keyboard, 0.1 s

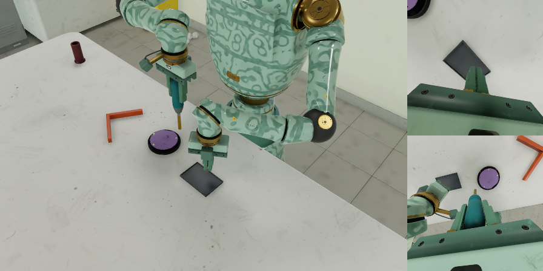R -72 627 793, 0 100 1, -72 0 69, 33. L 17 815 686, -1 100 1, 99 1 -15, 2. Camera 1630, 0 71 71, 100 0 0

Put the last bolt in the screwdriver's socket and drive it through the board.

R> d12 s10 x10 L> r1 w2 i2 q10 j1
